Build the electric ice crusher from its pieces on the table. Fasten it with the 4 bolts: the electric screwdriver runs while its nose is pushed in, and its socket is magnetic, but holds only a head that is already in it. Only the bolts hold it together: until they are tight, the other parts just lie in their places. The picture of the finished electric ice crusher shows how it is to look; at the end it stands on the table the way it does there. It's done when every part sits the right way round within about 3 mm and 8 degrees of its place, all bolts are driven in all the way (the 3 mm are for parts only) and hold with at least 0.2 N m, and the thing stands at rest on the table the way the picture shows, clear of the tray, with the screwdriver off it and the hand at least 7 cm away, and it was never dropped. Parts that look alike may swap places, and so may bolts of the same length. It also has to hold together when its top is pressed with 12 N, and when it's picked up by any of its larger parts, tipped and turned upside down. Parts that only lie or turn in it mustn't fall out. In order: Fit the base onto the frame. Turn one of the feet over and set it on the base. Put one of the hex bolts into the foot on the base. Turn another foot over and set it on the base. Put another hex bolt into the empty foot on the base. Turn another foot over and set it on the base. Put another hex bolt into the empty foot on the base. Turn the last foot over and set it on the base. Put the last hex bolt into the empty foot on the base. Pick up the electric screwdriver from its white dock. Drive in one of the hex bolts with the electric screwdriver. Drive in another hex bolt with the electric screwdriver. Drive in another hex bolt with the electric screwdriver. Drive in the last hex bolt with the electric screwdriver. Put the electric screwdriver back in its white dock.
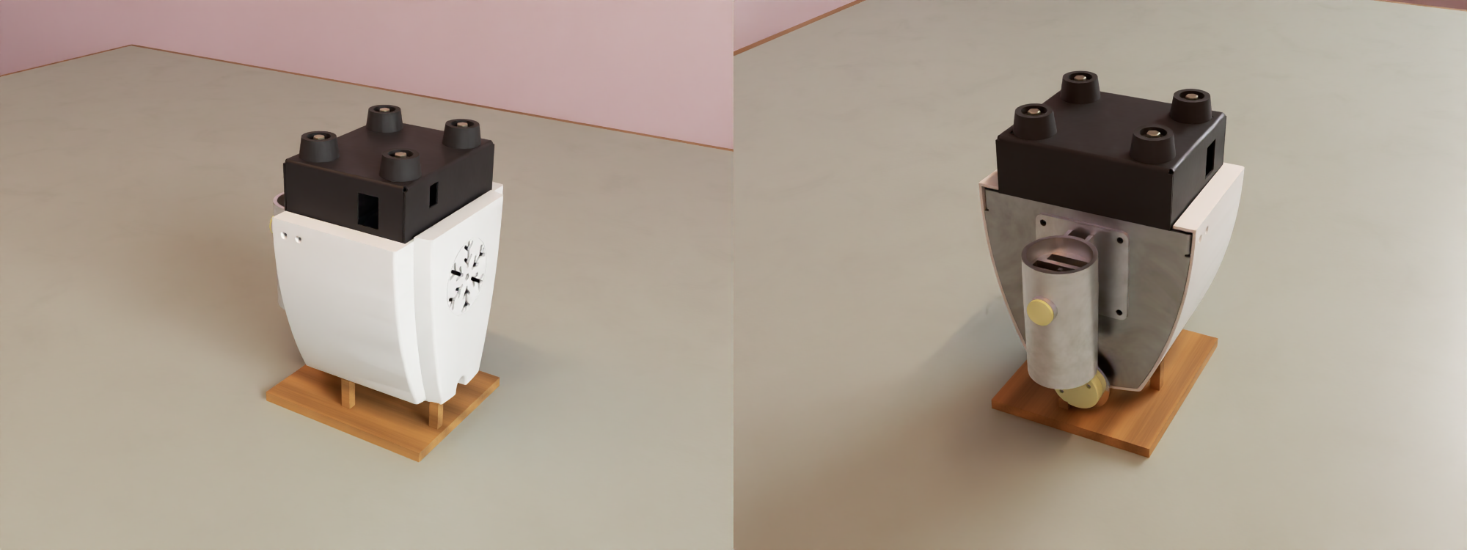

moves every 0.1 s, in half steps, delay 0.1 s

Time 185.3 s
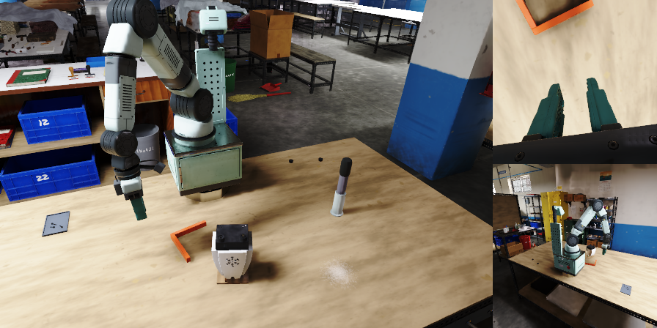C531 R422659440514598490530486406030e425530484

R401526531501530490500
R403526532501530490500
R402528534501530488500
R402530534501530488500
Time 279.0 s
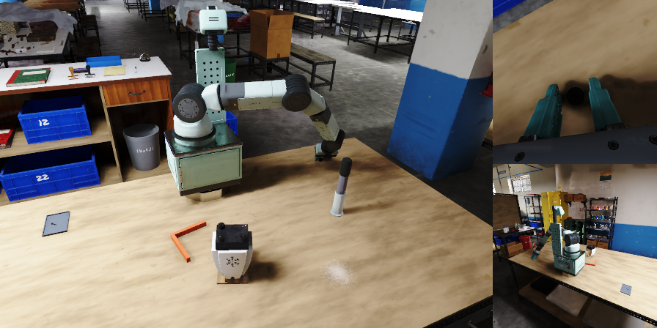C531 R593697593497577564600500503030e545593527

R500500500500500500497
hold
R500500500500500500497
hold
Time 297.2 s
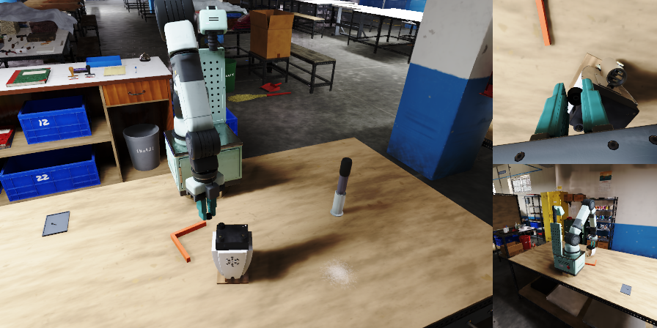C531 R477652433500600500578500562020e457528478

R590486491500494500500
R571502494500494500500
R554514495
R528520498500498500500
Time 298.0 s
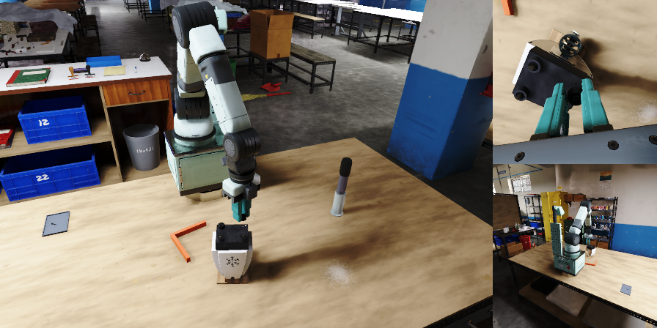C531 R499653431500600500574500567020e469532474

hold
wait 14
R500504500
R498508499
R498514499
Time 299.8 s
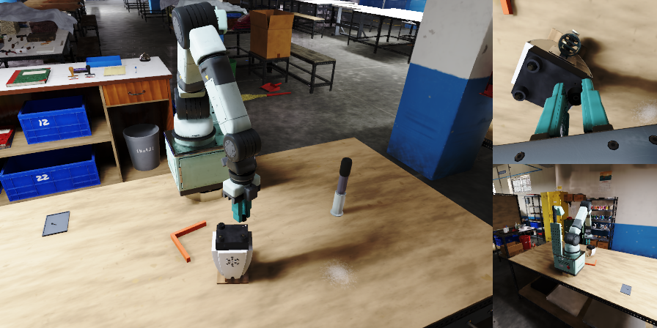C531 R499653431500600500574500567020e469532474

R500518500
R502522501
R500522500
R498518499
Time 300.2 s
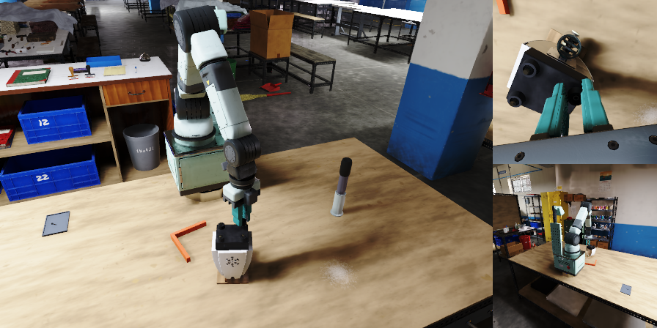C531 R499657431500600500574500567020e470534472

R500514500
R500508500
R500506500
hold
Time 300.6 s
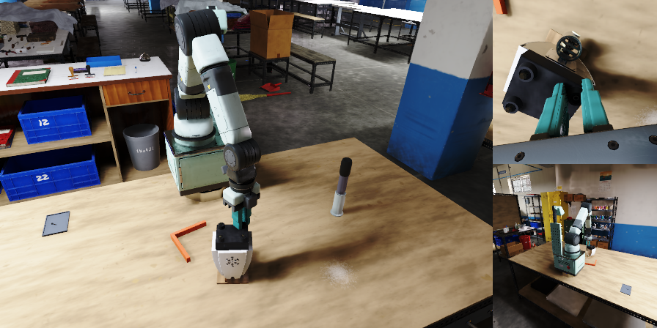C531 R499660431500600500574500567020e471535470

hold
hold
hold
hold
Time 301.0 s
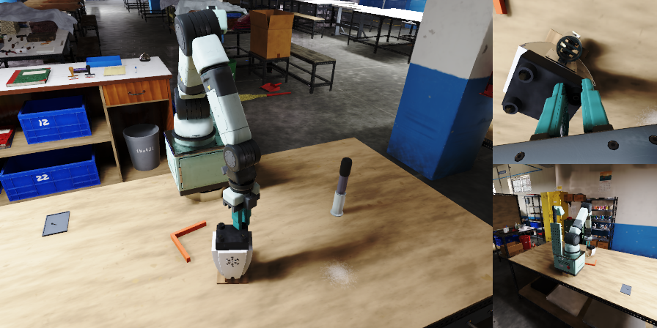C531 R499660431500600500574500567020e471536470

hold
hold
hold
hold
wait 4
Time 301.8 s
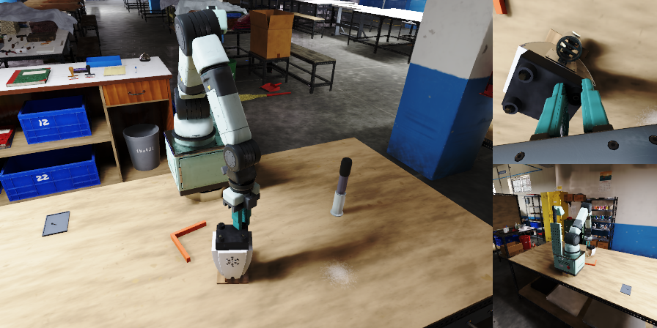C531 R499660431500600500574500567020e471536470

hold
hold
R500500500500500500510
hold
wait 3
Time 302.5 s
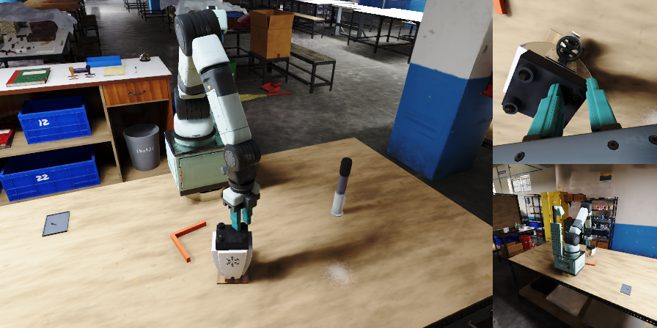C531 R499660431500600500574500567030e471536470

hold
hold
hold
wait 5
R500496500
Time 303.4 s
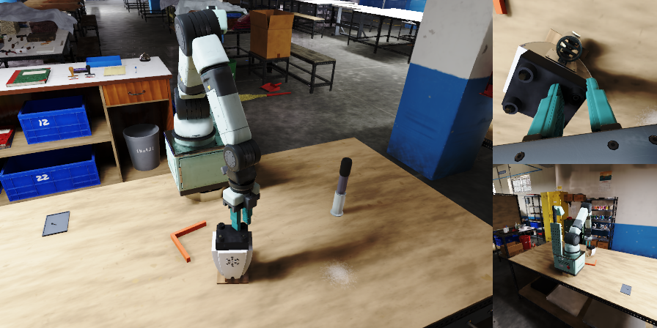C531 R499660431500600500574500567030e471536470

R500486500
R492468498
R475446493
R451442488500498500500
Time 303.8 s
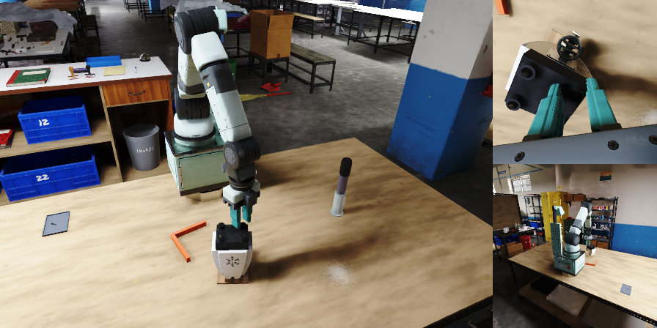C531 R499657431500600500574500567030e470534472

R424456482502494501500
R403476475501492502500
R391494474501490504500
R392510476501490504500
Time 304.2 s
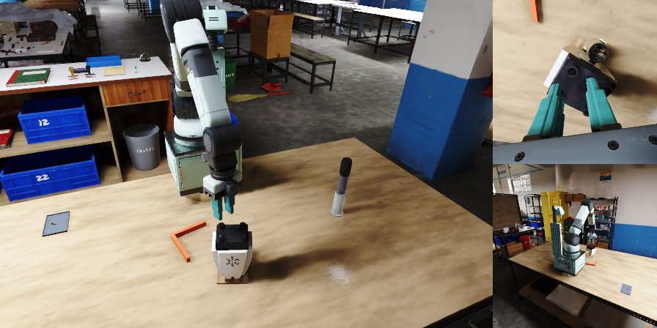C531 R484647427499600500572500569030e460529477

R385518478501490504500
R388520483501488504500
R388522490501488504500
R388524496503488505500
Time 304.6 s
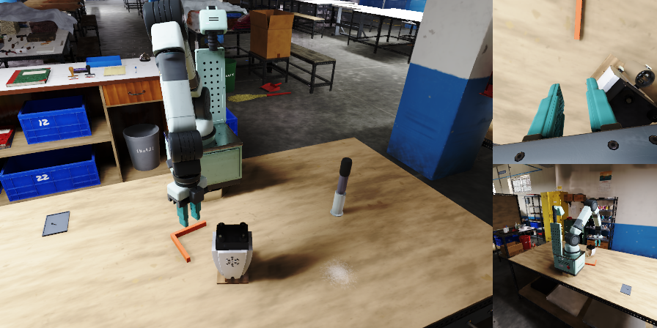C531 R461650423496600501566502575030e449530475

R388524504502488507500
R391524509500490506500
R395524517501490504500
R393524523501490504500
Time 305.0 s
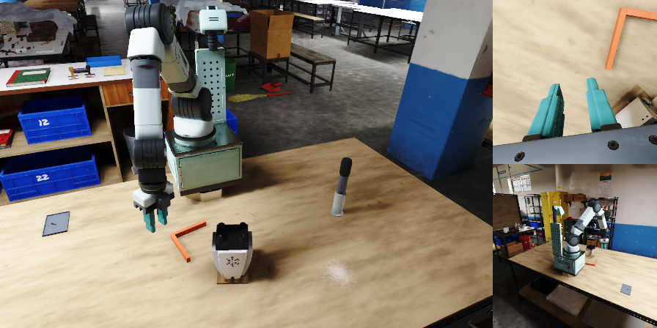C531 R438655423493600502560503580030e439533473

R391524528501488504500
R396524534503488505500
R398524541503490505500
R401524546503490505500
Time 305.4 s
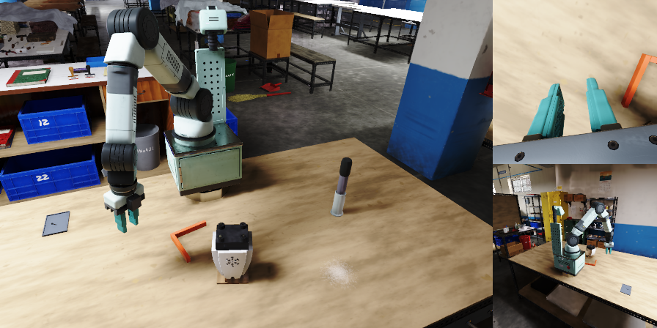C531 R415660429490599502553503585030e428535474

R398522549503488505500
R400522550501488504500
R399522553501490504500
R401522554503490505500
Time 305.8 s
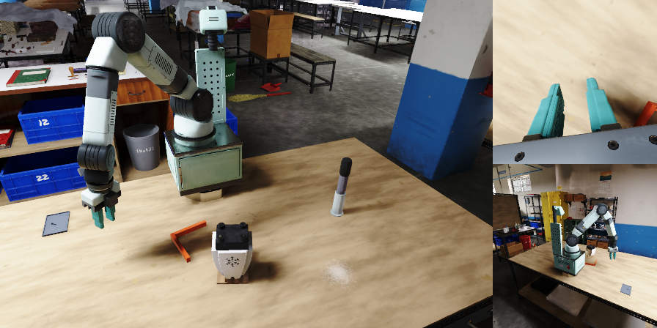C531 R394665439487599503546504589030e417537477

R401522552503490505500
R401520552503490503500
R401520554503488503500
R401520552503488505500
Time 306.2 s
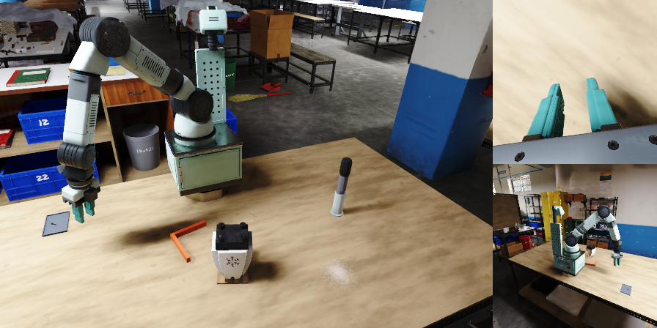C531 R374670450484599504539503592030e405541482

R401520552503490505500
R401522552503490505500
R406526549503488505500
R409532548503488505500
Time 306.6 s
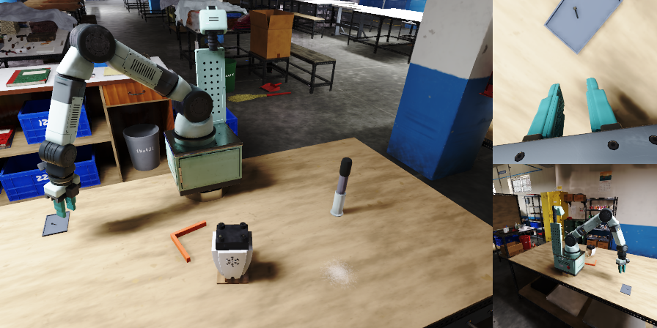C531 R353674462481598504531502595030e393547490

R414540545503490505500
R423548540503490505500
R446548528503492503500
R463544518501494502500
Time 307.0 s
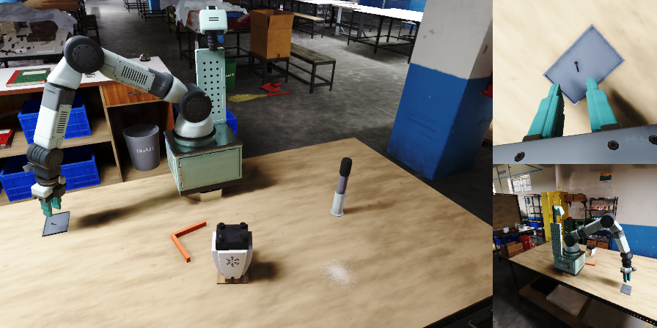C531 R335683471478597505523501597030e382557495

R481534507
R491524503
R498514501
R498508499
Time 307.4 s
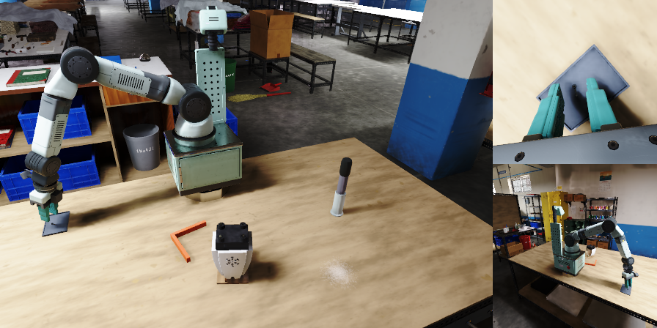C531 R330690474477597505520500598030e378564496

R501502498
hold
hold
hold
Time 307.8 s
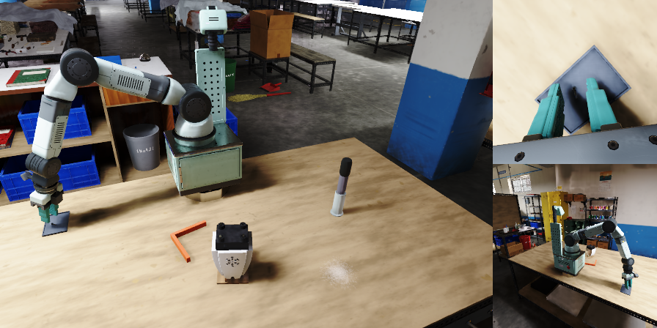C531 R330691474477597505521500598030e378564495

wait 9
R500500500502500501485
R498502499
R496506499500498500500
R494512500
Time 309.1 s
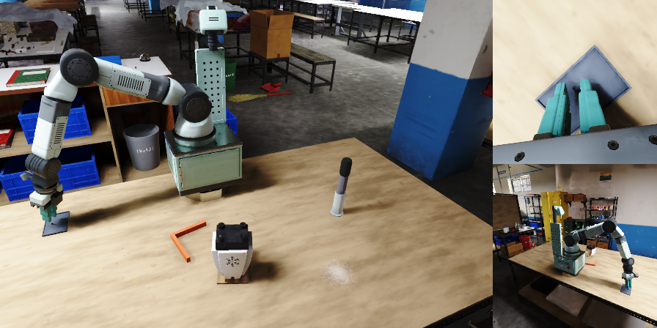C531 R330691473477597505520500598015e378564495

R494518500
R494518498
R496518499500498500500
R496512499
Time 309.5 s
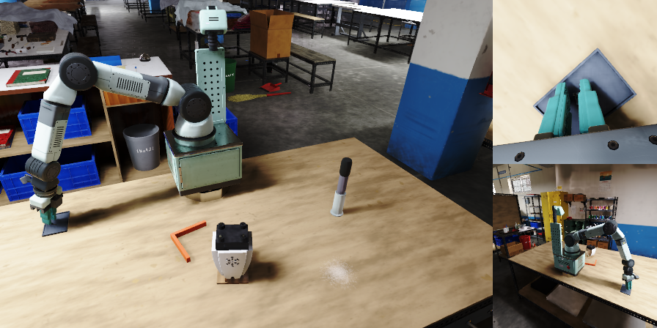C531 R328695473477597505520500598015e377567494

R496508501
hold
R499504502500498500500
R500502500
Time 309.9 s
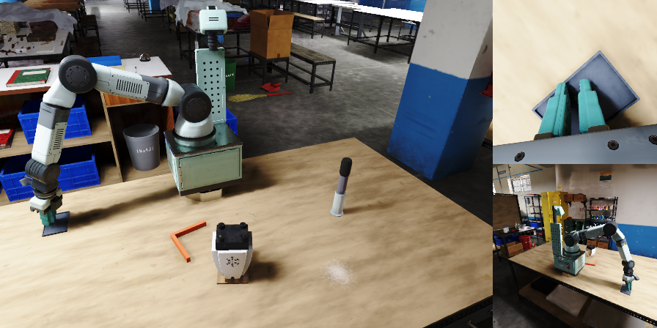C531 R328696473477597505519500598015e376569494

hold
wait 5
R500502500
hold
R500502500
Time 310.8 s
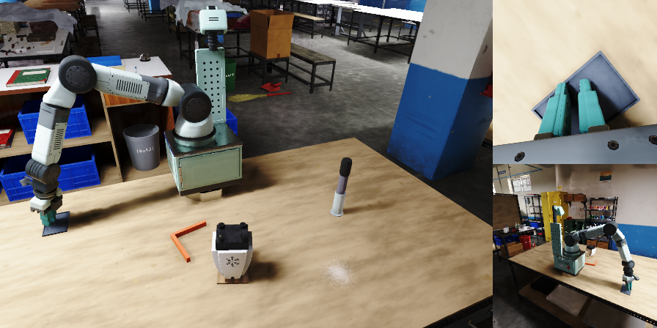C531 R328697473477597504518500598015e376569494

R500502500
R500504500
hold
R500502500
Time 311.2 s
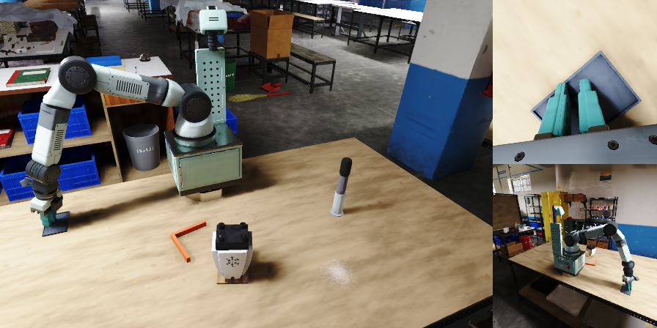C531 R328697473477597504518500598015e376570494

R500502500
R500504500
R500500500
hold
hold
hold
hold
hold
R500500500500500500496
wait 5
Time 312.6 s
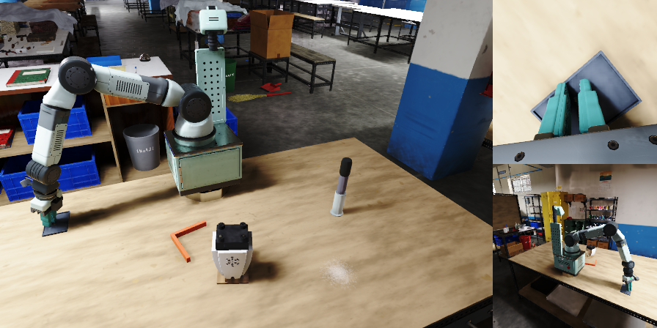C531 R328697473477597504518500598014e376570494

R500500500500500500497
hold
R500500500500500500497
hold
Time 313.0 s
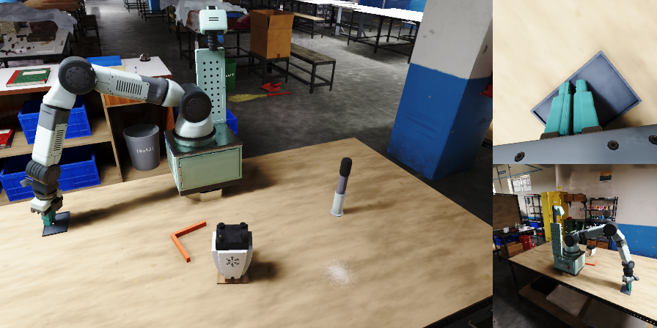C531 R328697473477597504518500598006e376570494

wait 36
R502492499
R504482499
R520468496
R541458489
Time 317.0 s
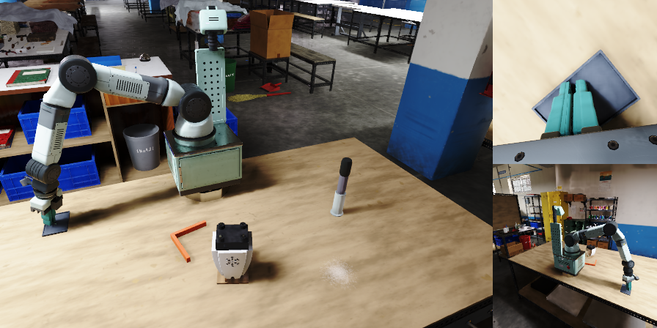C531 R328696473477597504518500598006e376569494

R562452481500498500500
R575456479502494501500
R585460475502490499500
R591462475502490499500
